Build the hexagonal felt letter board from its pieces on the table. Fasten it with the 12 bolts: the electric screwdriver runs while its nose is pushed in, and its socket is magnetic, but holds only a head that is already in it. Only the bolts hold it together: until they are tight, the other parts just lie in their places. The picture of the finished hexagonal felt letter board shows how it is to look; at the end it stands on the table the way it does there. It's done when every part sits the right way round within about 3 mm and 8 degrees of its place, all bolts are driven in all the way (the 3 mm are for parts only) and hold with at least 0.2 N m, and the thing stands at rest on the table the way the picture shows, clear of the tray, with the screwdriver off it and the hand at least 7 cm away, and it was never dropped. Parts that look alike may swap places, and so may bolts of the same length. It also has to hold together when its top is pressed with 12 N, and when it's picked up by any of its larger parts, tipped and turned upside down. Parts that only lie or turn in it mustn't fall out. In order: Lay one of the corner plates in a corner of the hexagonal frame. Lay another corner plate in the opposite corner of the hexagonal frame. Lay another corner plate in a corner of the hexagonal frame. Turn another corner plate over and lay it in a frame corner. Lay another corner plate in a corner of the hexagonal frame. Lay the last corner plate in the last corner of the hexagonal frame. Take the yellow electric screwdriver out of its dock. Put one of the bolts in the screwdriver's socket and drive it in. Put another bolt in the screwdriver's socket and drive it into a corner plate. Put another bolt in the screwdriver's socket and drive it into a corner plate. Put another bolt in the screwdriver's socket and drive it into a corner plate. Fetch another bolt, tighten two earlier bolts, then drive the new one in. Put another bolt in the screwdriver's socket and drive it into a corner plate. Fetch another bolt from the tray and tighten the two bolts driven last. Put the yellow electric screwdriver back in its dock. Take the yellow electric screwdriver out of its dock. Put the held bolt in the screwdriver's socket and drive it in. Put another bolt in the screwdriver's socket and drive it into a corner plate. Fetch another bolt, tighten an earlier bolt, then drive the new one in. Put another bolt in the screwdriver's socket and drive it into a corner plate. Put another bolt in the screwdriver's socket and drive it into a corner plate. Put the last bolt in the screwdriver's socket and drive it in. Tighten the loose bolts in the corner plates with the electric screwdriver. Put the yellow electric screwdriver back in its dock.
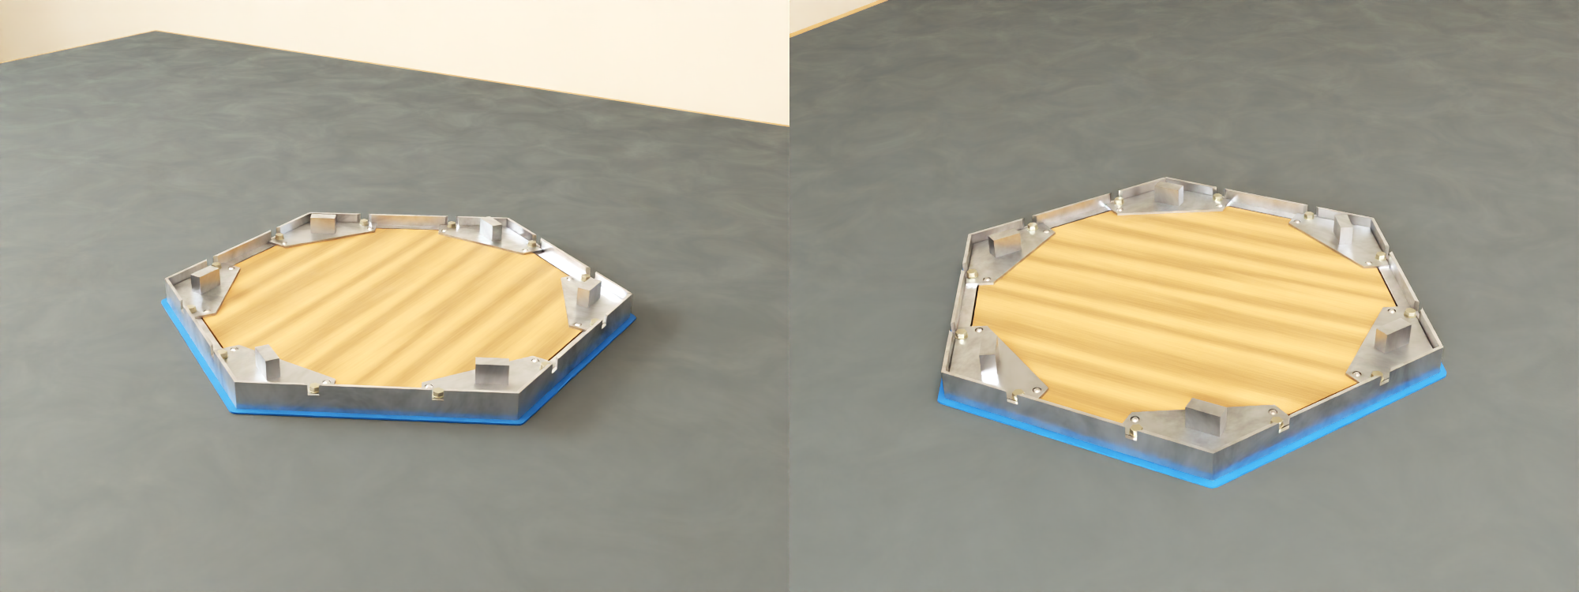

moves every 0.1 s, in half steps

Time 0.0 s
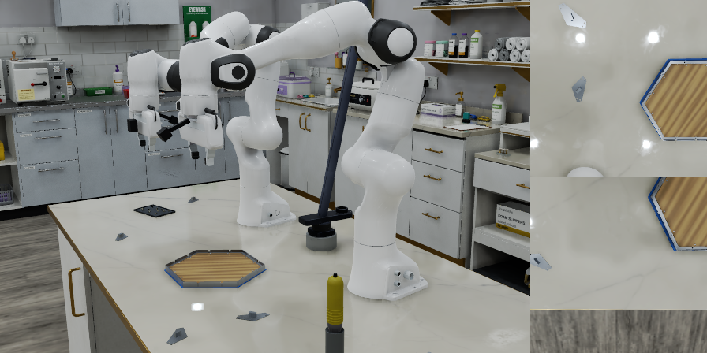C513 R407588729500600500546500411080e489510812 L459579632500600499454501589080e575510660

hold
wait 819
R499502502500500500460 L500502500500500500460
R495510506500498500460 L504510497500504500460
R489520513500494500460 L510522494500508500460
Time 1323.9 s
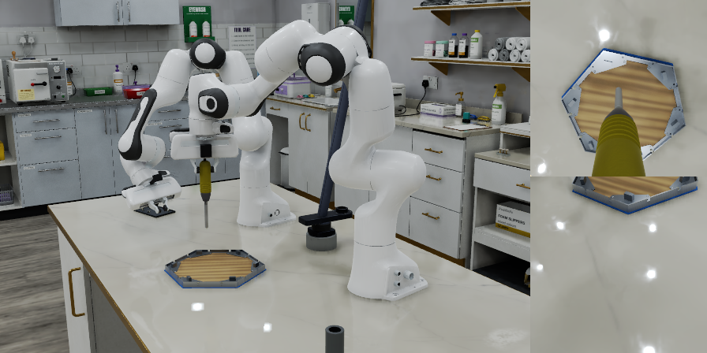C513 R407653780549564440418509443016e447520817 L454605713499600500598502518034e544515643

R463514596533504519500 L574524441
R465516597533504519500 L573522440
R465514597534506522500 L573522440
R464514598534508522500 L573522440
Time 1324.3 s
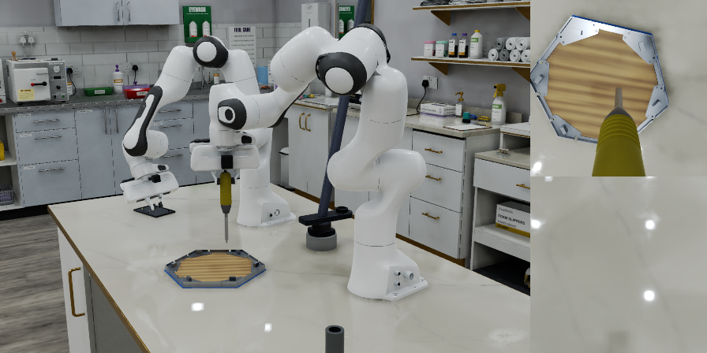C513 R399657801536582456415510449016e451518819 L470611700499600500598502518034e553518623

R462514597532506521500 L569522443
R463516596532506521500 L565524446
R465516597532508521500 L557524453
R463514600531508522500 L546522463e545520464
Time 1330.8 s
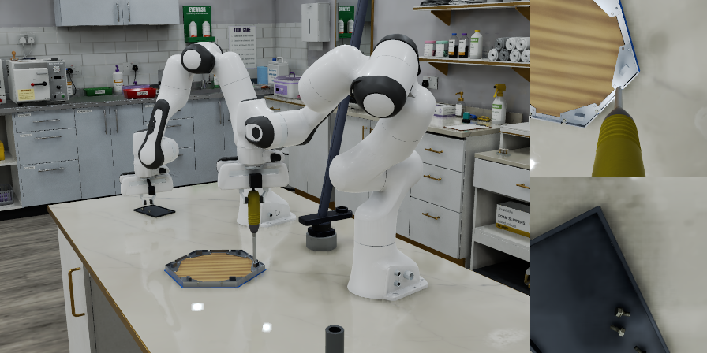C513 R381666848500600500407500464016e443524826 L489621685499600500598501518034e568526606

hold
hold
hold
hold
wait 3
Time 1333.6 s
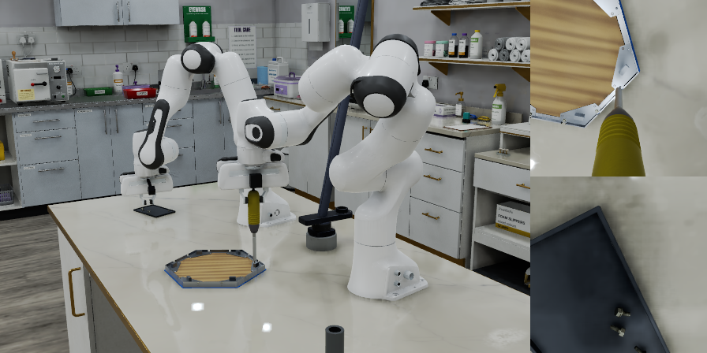C513 R381666848500600500407500464016e443524826 L489621685499600500598501518034e568526606

hold
hold
hold
hold
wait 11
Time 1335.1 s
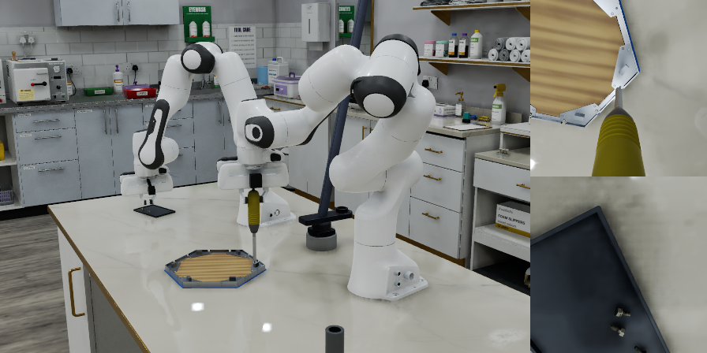C513 R381666848500600500407500464016e443524826 L489621685499600500598501518034e568526606

hold
hold
hold
hold
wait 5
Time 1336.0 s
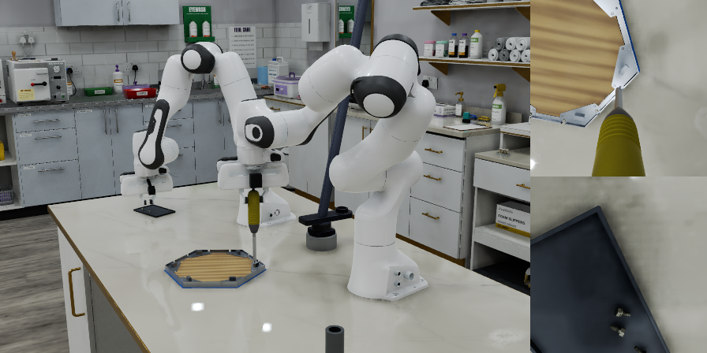C513 R381666848500600500407500464016e443524826 L489621685499600500598501518034e568526606

hold
hold
hold
hold
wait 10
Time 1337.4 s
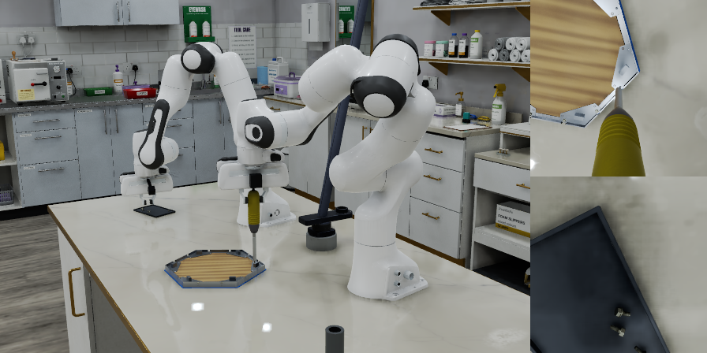C513 R381666848500600500407500464016e443524826 L489621685499600500598501518034e568526606

hold
hold
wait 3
R500502500 L504504497
R500506500 L505510494
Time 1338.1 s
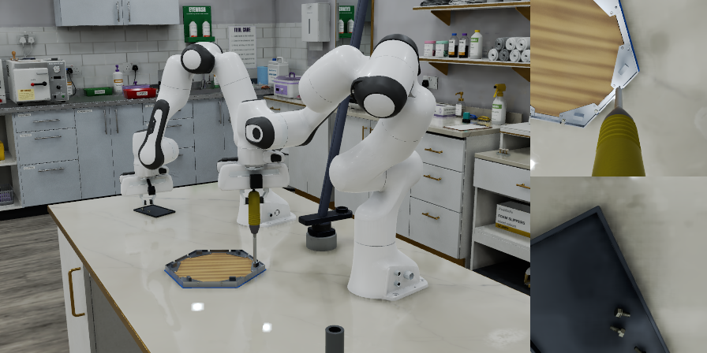C513 R381667848500600500407500464016e443524826 L489621685499600500598501518034e568526606

R500514500500502500500 L505514494
R500520500 L504514497
R502522501500502500500 L503514499
R500520500 L500512500
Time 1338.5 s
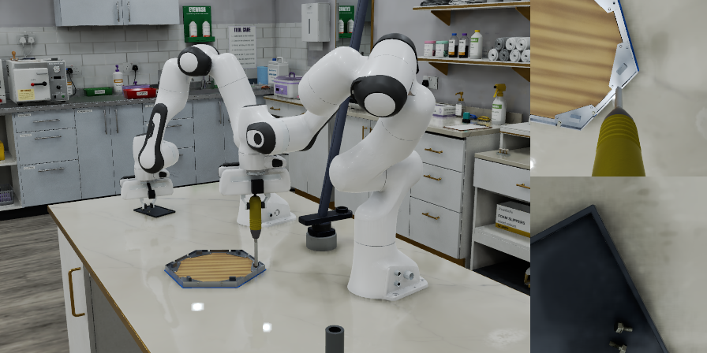C513 R381671849500600500406500465016e440526827 L490625684499600500598501518034e568525606

R500516500 L500508500
R500512500
R500508500 L498500499
R502506501 L498500499
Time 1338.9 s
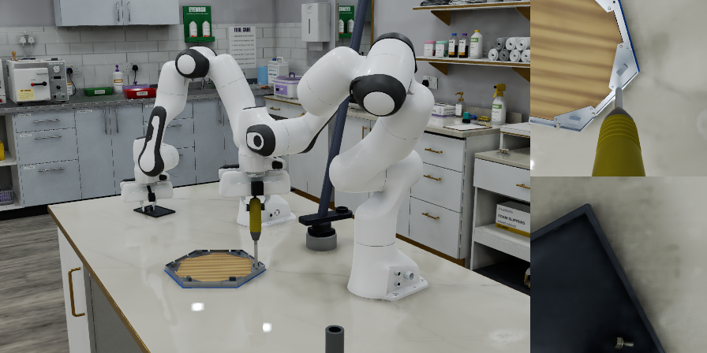C513 R381673848500600500406500465016e438528827 L490626684500600500598501518034e567525607

R502504501 L500502500
R500502500
L500500500
hold
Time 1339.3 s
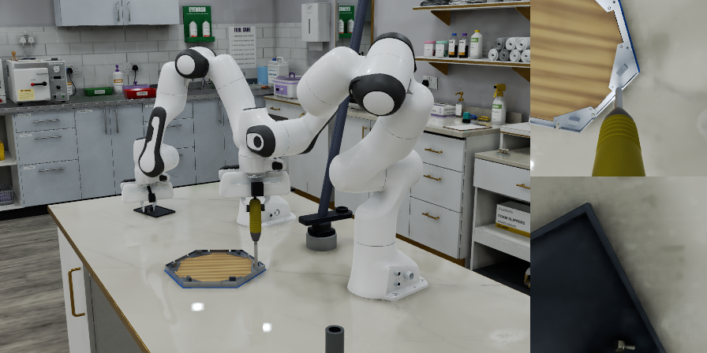C513 R381674849500600500406500465016e437528828 L490626684499600500598501518034e567525607

L500500500
L500502500
hold
L500500500
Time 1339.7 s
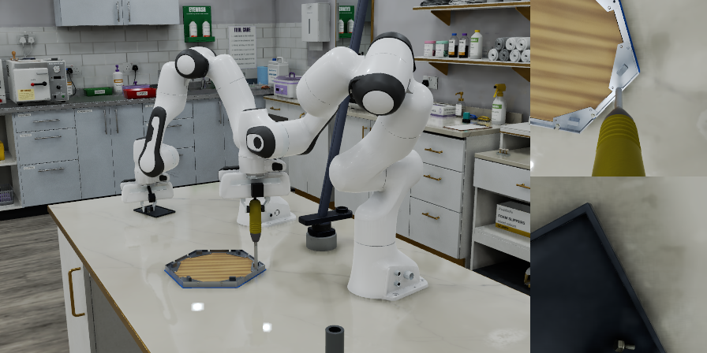C513 R381674849500600500406500465016e437528828 L490627684499600500598501518034e566524608

hold
hold
hold
hold
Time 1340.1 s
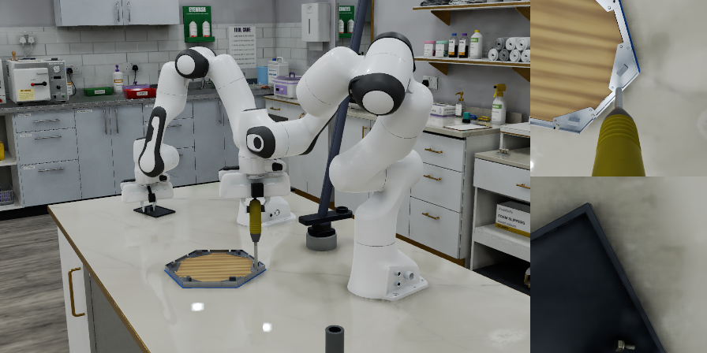C513 R381674849500600500406500465016e437528828 L490627684499600500598501518034e566524608

hold
hold
hold
hold
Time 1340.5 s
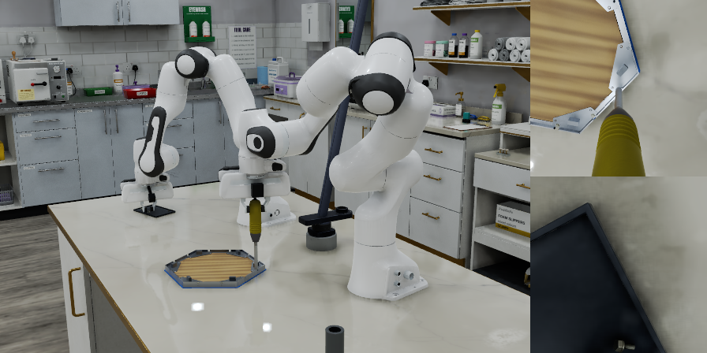C513 R381674849500600500406500465016e437528828 L490627684499600500598501518034e566524608

hold
hold
hold
hold
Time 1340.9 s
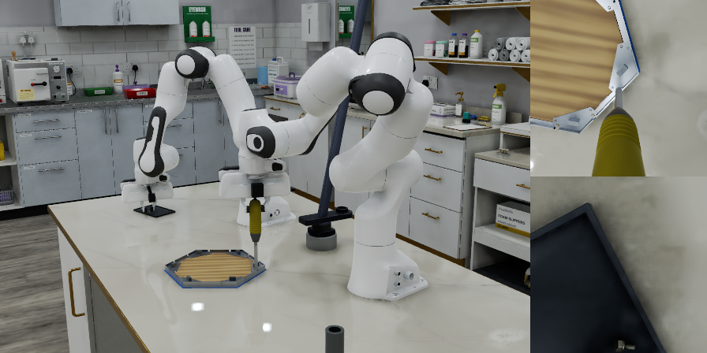C513 R381674849500600500406500465016e437528828 L490627684499600500598501518034e566524608

R499502502 L500500500
hold
L500502500
hold
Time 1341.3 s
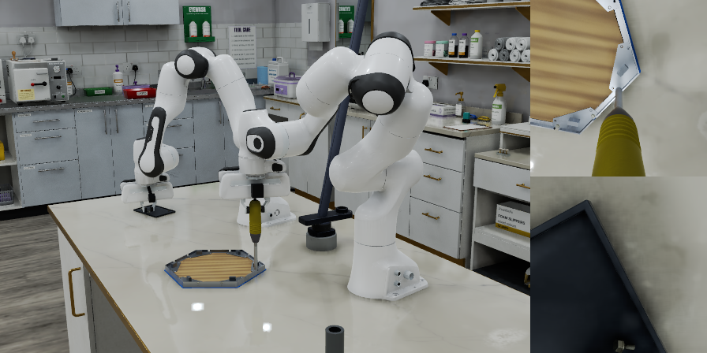C513 R381674849500600500406500465016e437529828 L490627684499600500598501518034e566524608

hold
hold
hold
hold
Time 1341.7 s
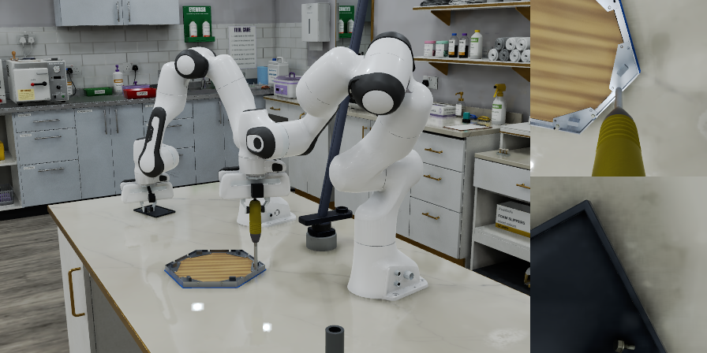C513 R381674849500600500406500465016e437529828 L490627684499600500598501518034e566524608

hold
hold
hold
hold
